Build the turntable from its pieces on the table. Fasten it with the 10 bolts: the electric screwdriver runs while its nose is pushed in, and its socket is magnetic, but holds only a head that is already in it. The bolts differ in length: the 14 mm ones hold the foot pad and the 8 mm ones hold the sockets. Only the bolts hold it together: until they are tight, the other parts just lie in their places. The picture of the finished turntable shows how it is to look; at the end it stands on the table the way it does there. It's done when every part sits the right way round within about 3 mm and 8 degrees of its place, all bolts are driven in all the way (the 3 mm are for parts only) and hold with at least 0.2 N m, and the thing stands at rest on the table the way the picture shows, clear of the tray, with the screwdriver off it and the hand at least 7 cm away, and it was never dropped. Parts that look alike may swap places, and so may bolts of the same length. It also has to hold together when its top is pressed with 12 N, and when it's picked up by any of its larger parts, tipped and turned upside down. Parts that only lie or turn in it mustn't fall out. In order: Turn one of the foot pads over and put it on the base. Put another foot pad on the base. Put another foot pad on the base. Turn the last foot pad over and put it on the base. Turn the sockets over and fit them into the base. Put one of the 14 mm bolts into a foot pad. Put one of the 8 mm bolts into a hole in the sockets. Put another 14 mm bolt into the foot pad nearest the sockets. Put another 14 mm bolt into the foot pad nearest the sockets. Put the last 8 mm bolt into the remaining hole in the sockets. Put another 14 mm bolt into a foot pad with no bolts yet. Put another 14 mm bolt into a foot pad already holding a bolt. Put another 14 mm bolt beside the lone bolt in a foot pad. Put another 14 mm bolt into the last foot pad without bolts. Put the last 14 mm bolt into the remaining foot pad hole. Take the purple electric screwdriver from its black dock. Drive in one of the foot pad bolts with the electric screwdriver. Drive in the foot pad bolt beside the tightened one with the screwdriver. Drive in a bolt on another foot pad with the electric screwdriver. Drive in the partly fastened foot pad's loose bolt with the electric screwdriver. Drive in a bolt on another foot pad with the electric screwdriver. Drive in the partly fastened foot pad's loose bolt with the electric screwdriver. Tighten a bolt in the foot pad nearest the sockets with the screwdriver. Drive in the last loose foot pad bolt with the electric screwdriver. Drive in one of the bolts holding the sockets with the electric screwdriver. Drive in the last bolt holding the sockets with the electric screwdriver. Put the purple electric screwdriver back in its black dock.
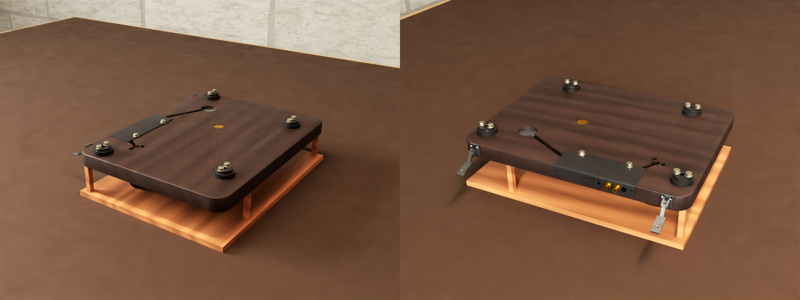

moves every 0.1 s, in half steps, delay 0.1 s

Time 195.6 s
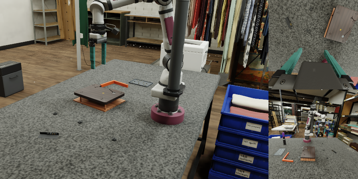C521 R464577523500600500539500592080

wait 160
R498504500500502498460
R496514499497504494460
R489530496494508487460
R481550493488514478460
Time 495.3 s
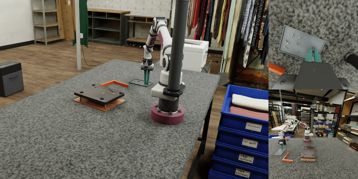C521 R528644661502600509597500476007

R478466489495504505500
R458460480489508510500
R439458471486512514500
R421464462479516520500
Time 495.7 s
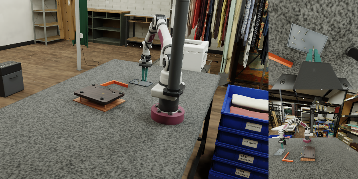C521 R521636658496600503596505471007

R410468456474518525500
R403470451470518525500
R401470451468518527500
R403472451466518528500
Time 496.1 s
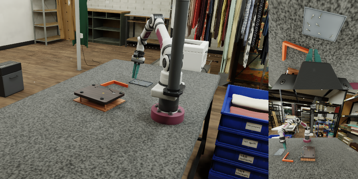C521 R504630649482598488590512459007

R403472449464516528500
R402474447462514528500
R400478445458514531500
R404482443456514529500
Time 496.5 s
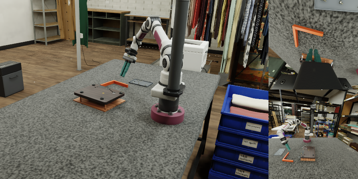C521 R481624637459584465581516443007

R403484441454512530500
R405484440452508528500
R407484436450506528500
R409486436450506528500
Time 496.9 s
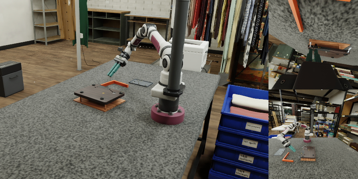C521 R461621625443559444575510434007

R413490439452506526500
R425498447457502523500
R440508455465500520500
R460518468476500514500
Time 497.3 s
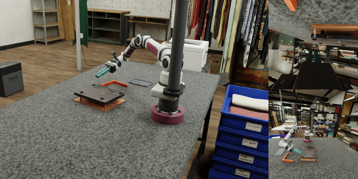C521 R447620614435533431573501432007

R477522483485502508500
R489520494
R498514498
hold
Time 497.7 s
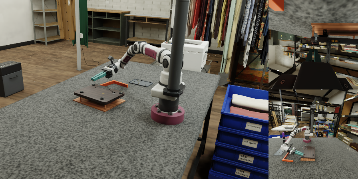C521 R443624611434523429573499431007

hold
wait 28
R500502500
R498504500
R498506500
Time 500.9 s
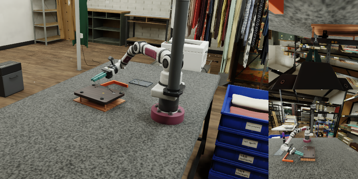C521 R443624611433523429572499431007

R500506500
hold
R500504502
R500508500
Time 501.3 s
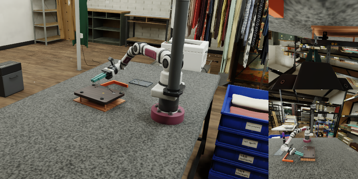C521 R443626611433523429572499431007

R500510500
R500508500
R500506500
R500504500500500500506
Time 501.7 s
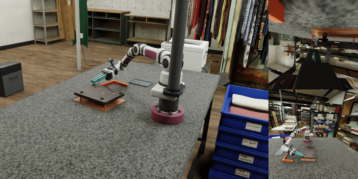C521 R443627611433523429573499431007

hold
hold
hold
hold
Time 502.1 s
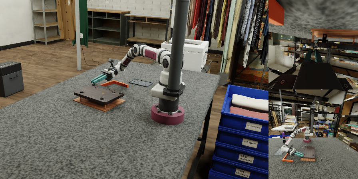C521 R443628611433523429573499431013

hold
hold
hold
hold
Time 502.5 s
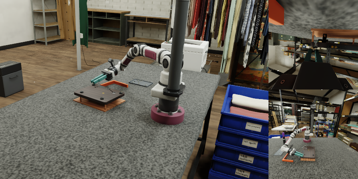C521 R443628611433523429573499431013

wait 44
R500498500
R500494500
R502488502502500500500
R509482507504500497500
R524478521511500490500
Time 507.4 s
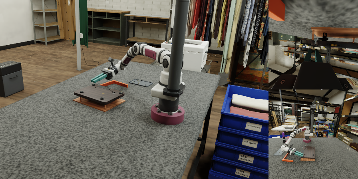C521 R443625612433525430572499431013

R538478534518502483500
R551482555526502475500
R566490568532502471500
R573496575535504466500
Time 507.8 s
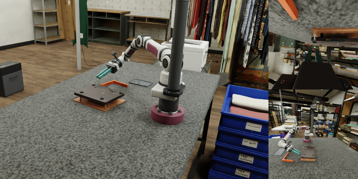C521 R454622622438546437571500430013

R575502575537504464500
R577506577537504464500
R581508576537506464500
R585512575535506464500
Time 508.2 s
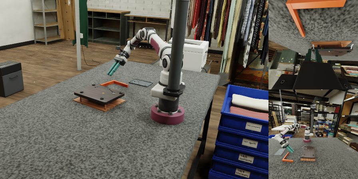C521 R468622636449571452569500427013

R585514573533506464500
R583518572533506464500
R580520570531506465500
R582524566529506465500
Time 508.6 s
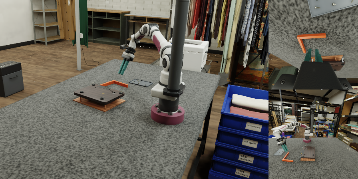C521 R485625651467590473565501424013

R585526565529504465500
R587528563527504465500
R587530561525504468500
R582536558523504470500
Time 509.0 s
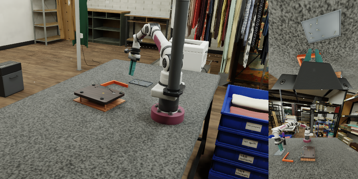C521 R505631665491599493563500422013

R573540551522502474500
R553540538517502479500
R535536527512502486500
R519530515
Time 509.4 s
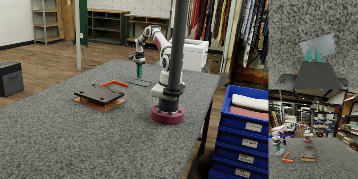C521 R516638673505600504562500421013

R507520507
R500510502502500498500
hold
hold
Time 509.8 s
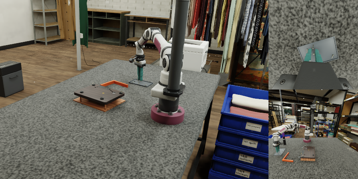C521 R518642674507600505561500421013

hold
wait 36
R500504502
R500508502
R502512502500498500500
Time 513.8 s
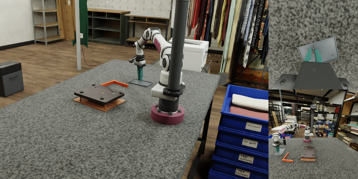C521 R518642675507600506561500421013

R502514502
R500512502
R500508500
hold
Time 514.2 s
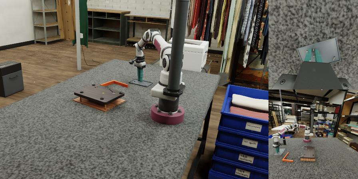C521 R518645675507600506562500422013

R500502500500500500497
R500502500500500500508
hold
R500502500500500500497
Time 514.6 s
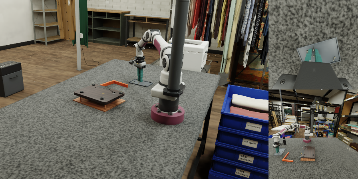C521 R518645675507600506562500422011

hold
hold
hold
hold
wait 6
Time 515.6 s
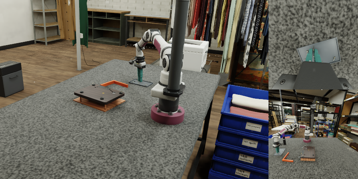C521 R518645675507600506562500422007

hold
hold
hold
hold
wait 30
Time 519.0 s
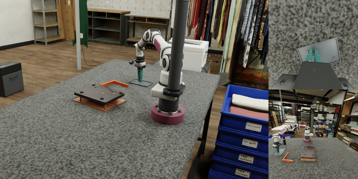C521 R518645675507600506562500422007

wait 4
R500500500
R500496500
R498486498498500502500
R491474495497500505500
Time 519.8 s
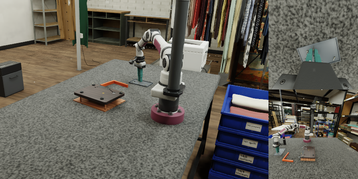C521 R518643675507600505562500422007

R480466487495500509500
R463462474491500518500
R445462460486500529500
R429464449482500537500
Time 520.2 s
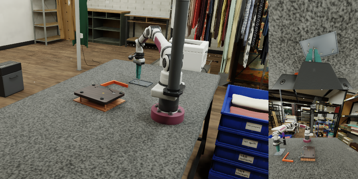C521 R510636670495600500562503422007

R419468440478500542500
R416472434475500547500
R416474433473502547500
R414474433473504549500
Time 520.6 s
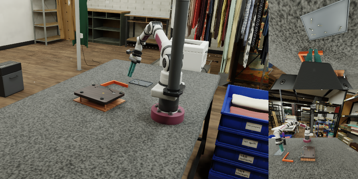C521 R493630657465592485559509420007

R416476431473504549500
R419478428473506547500
R419478426473508547500
R419476426473510545500
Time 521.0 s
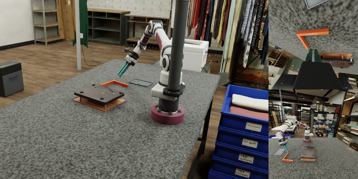C521 R476626642437572472552513416007

R421478424471512543500
R422480421470512541500
R424484421472514537500
R426486421473516535500
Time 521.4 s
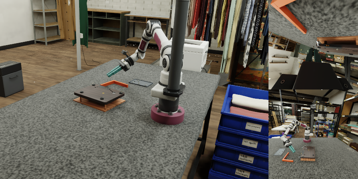C521 R460622626417545467541509409007

R432492428476516528500
R441500437481514521500
R453510449486510516500
R470518464491508509500
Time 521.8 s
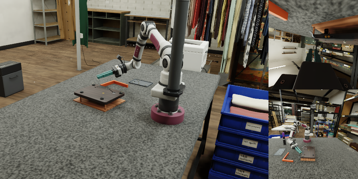C521 R447621613408527471530502405007

R483520481497504505500
R494518489
R499512496
hold
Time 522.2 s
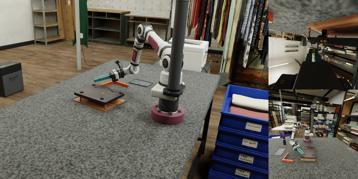C521 R445625610407524473529502404007

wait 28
R498500500
R498502500498500502500
R498504500
hold
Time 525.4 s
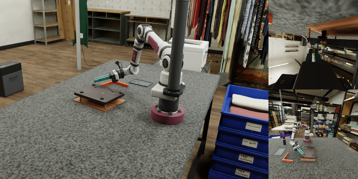C521 R445625610407524472529501404007

R498502500
R500504500
R500506500
R500508500
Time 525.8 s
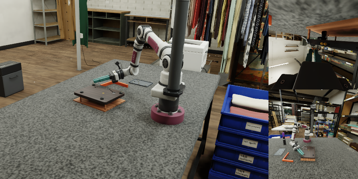C521 R445626610407523472529501404007

R500510500
R500508500
R500504500500500500505
hold
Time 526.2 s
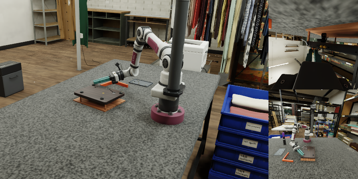C521 R445628610407523472529501404007

hold
hold
hold
hold
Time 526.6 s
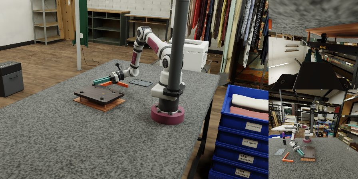C521 R445628610407523472529501404012

hold
hold
hold
hold
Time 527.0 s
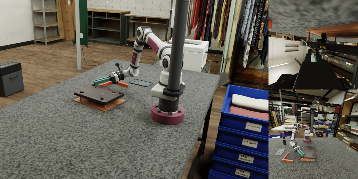C521 R445628610407523472529501404012

hold
hold
hold
hold
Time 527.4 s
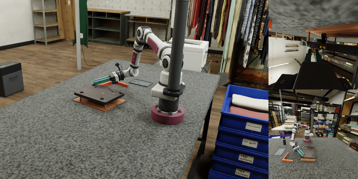C521 R445628610407523472529501404012

hold
hold
hold
hold
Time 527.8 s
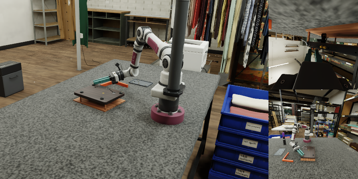C521 R445628610407523472529501404012

hold
hold
hold
hold
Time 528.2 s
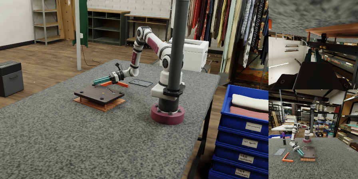C521 R445628610407523472529501404012

hold
hold
hold
hold
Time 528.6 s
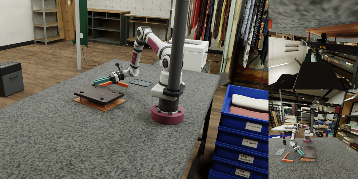C521 R445628610407523472529501404012

hold
hold
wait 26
R500498500
R502492502500500498500
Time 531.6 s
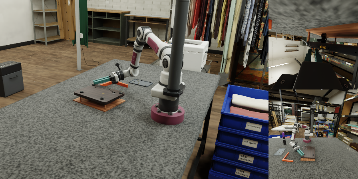C521 R445628610407523472529501404012

R507482505497500496500
R516476514493500493500
R533476529486498486500
R550480545480498477500
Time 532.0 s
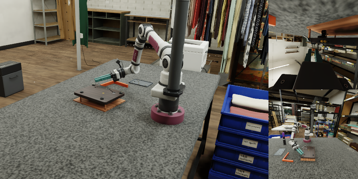C521 R448623613408527471529494404012

R562488559474498466500
R572496569475502455500
R579502574477506447500
R583506572480510440500
